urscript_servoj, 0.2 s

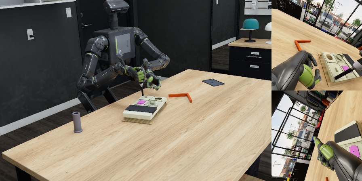R joints 12 40 -8 118 3 -41 147, 576 -295 230, 82 55 13, 56 -77 -30, 0, tips 64 96 80, 22 32 66, 5 28 63, -11 27 62, -28 39 71. L joints 51 7 -80 95 -2 -61 140, 499 -178 65, 27 -82 -51, -93 -36 9, 2, tips 17 -34 106, 18 -59 108, 7 -43 74, -10 -40 66, -21 -39 60. Torso joints 338. Base. Camera 1712 -1724 731, -62 71 -32, 76 64 -6
servoj([0.2087, 0.7015, -0.1383, 2.0665, 0.0468, -0.7223, 2.5707]) # right
rq_move(255) # right
set_thumb([0.064, 0.096, 0.080]) # right
set_index([0.022, 0.032, 0.066]) # right
set_middle([0.005, 0.028, 0.063]) # right
set_ring([-0.011, 0.027, 0.062]) # right
set_little([-0.028, 0.039, 0.071]) # right
servoj([0.8977, 0.1274, -1.3975, 1.6632, -0.0338, -1.0671, 2.4370]) # left
rq_move(250) # left
set_thumb([0.017, -0.034, 0.106]) # left
set_index([0.018, -0.059, 0.108]) # left
set_middle([0.007, -0.043, 0.074]) # left
set_ring([-0.010, -0.040, 0.066]) # left
set_little([-0.021, -0.039, 0.060]) # left
set_torso([0.338])
set_base([0.000, 0.000, 0.0000])

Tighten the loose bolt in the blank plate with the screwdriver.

servoj([0.2185, 0.7049, -0.1351, 2.0645, 0.0588, -0.7329, 2.5708]) # right
set_thumb([0.063, 0.096, 0.080]) # right
set_index([0.022, 0.035, 0.062]) # right
set_middle([0.005, 0.033, 0.058]) # right
set_ring([-0.012, 0.030, 0.057]) # right
set_little([-0.028, 0.040, 0.070]) # right
servoj([0.8968, 0.1276, -1.3980, 1.6634, -0.0346, -1.0671, 2.4376]) # left
rq_move(249) # left
set_thumb([0.017, -0.035, 0.106]) # left
set_index([0.019, -0.059, 0.108]) # left
set_middle([0.006, -0.044, 0.075]) # left
set_base([0.000, 0.000, -0.0001])
